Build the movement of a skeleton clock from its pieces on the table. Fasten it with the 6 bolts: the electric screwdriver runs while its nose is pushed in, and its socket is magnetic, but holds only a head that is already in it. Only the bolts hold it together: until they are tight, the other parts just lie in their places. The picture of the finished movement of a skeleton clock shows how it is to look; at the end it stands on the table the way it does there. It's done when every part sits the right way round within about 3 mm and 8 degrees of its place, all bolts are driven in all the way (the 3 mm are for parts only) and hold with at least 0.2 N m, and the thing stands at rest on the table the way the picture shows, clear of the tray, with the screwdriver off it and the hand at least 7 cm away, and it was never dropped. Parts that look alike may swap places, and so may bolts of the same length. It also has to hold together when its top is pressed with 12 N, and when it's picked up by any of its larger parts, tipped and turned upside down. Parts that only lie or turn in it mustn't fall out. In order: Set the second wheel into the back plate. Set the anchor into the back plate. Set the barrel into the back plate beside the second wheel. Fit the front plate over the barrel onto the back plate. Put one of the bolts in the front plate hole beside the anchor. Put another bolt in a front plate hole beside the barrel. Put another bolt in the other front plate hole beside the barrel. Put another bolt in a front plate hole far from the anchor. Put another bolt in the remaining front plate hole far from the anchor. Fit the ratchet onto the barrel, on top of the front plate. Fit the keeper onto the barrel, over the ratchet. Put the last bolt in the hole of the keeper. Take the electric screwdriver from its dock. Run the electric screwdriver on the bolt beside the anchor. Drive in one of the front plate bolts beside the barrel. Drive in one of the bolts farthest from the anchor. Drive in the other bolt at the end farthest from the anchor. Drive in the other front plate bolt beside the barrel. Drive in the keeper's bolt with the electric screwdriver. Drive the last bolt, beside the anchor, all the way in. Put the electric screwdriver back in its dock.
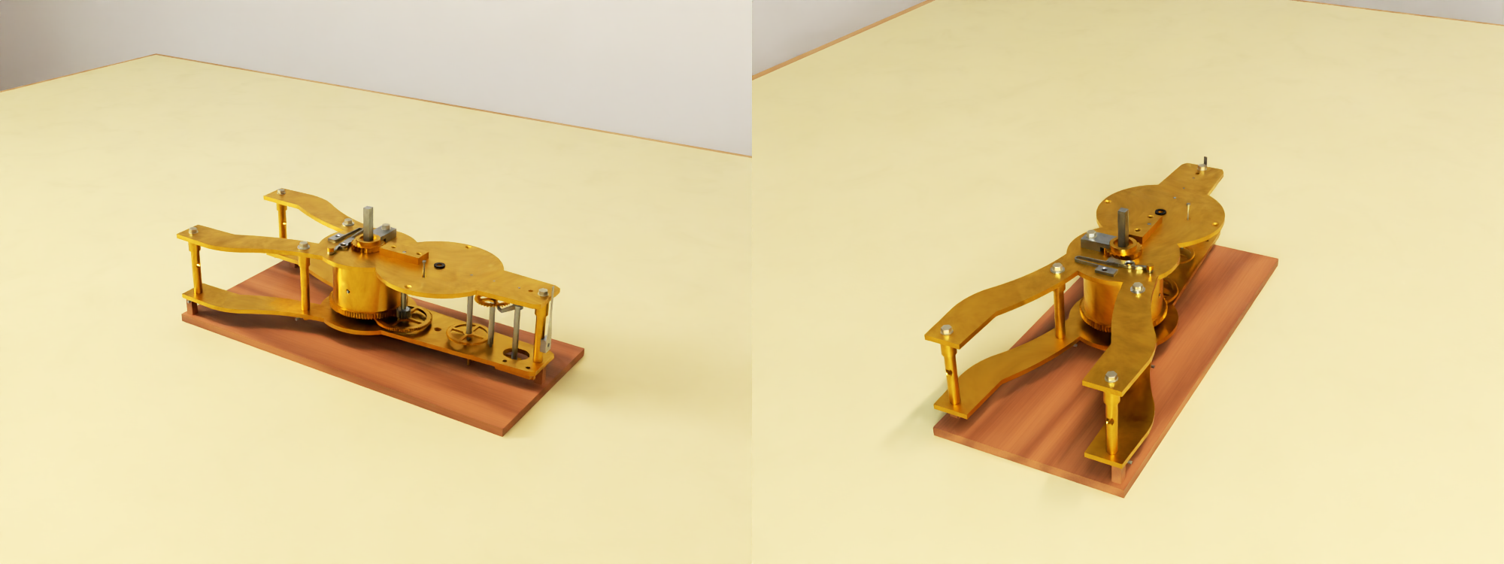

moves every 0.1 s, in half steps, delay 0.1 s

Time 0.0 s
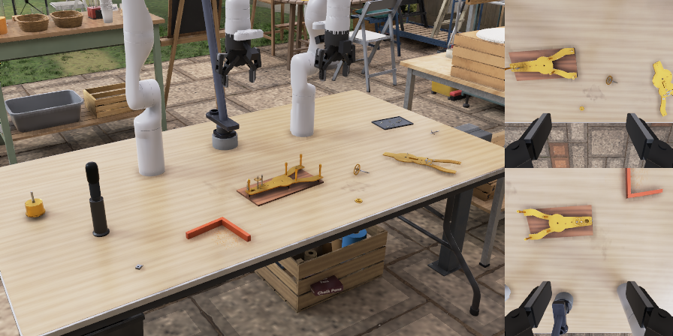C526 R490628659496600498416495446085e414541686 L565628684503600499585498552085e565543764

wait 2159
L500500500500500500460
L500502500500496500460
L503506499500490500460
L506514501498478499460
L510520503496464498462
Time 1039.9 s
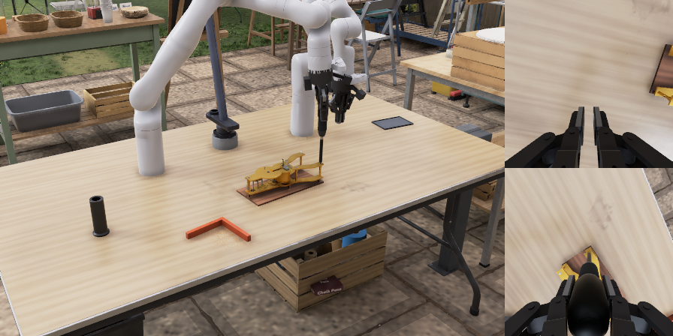C526 R558657673510599497504497400034e473563696 L575675719497600500427498432011e556541770

R500514500
R500514500
R501514498
R500516500
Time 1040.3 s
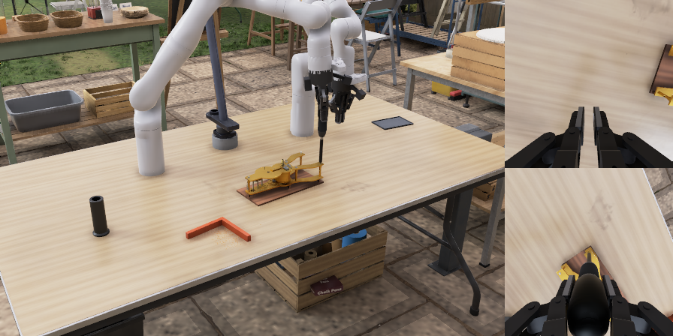C526 R558658673510599497504497400034e473563696 L575675719497600500427498432011e556541770

hold
R500516500
R500516500
R500518500
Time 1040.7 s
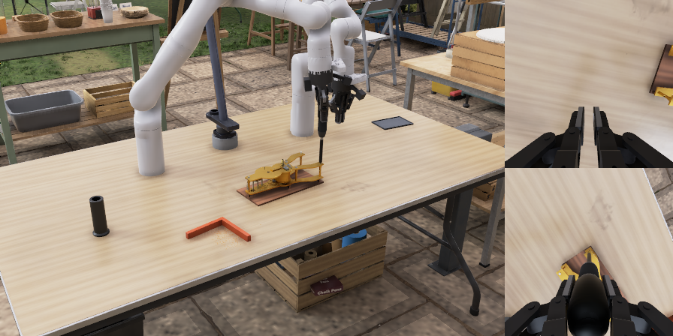C526 R558658673510599497504497400034e473563696 L575675719497600500427498432011e556541770

hold
R500518500
R500520500
hold
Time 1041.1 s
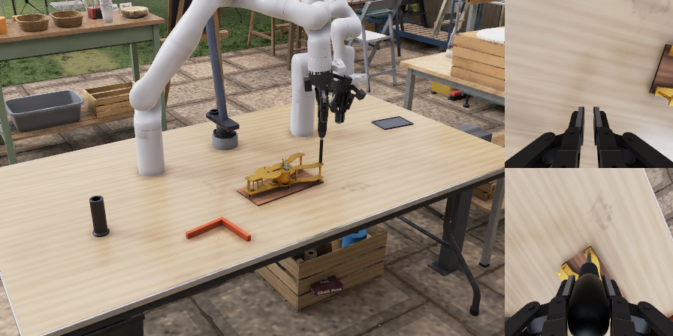C526 R558658673510599497504497400034e473563696 L575675719497600500427498432011e556541770

hold
R500520500
hold
R500520500
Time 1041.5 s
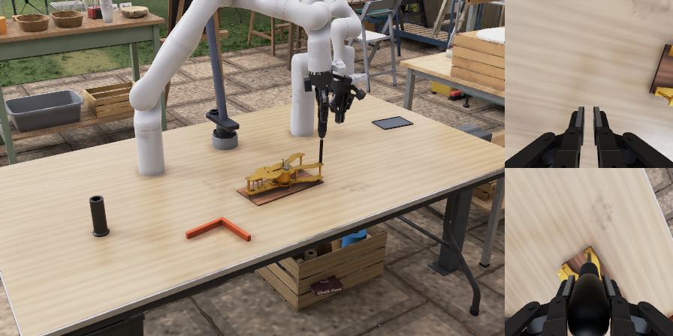C526 R558658673510600497504497400034e473563696 L575675719497600500427498432011e556541770

R500522500
hold
hold
hold
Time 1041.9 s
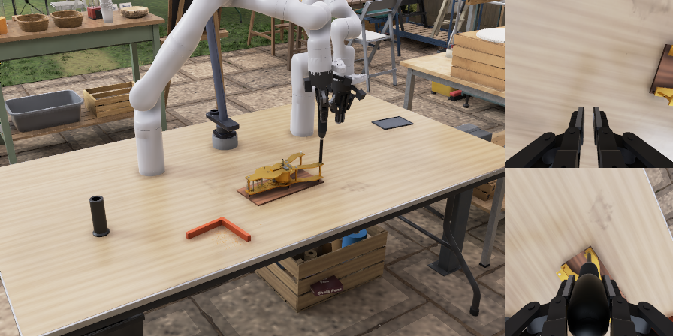C526 R558658673509600497504497400034e474563696 L575675719497600500427498432011e556541770

hold
hold
hold
hold
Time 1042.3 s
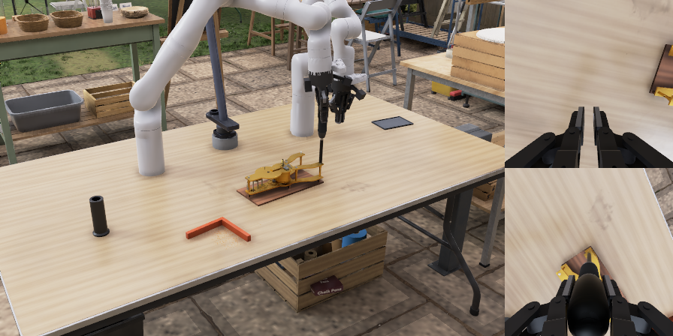C526 R558659673509600497504497400034e474563696 L575675719497600500427498432011e556541770

hold
hold
hold
hold
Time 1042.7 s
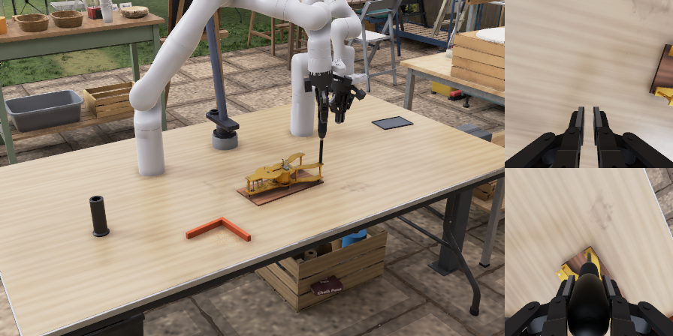C526 R558659673510600497504497400034e474563696 L575675719497600500427498432011e556541770

hold
R500520500
hold
hold
